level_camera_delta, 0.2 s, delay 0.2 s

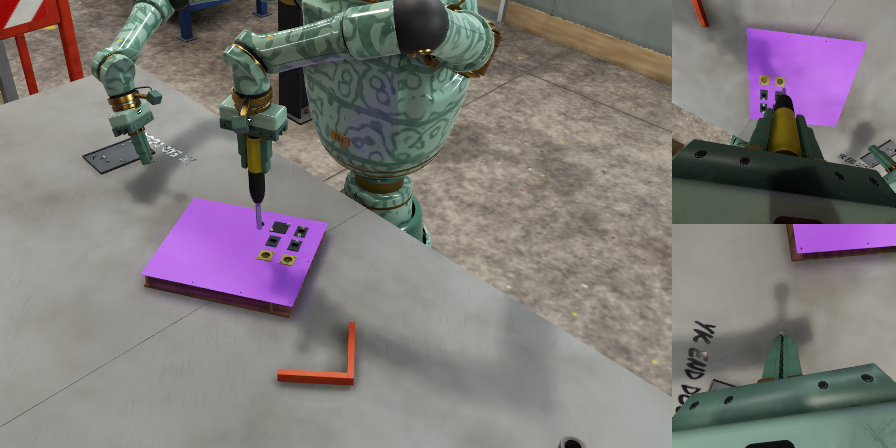R -397 896 1336, 29 92 -28, -19 -23 -95, 2. L -118 720 1070, 1 100 1, -93 1 37, 30. Base. Camera 972, 3 63 78, 100 -4 0

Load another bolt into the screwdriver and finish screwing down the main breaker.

R564497429485518469498 L475490484500501501490 B500500500
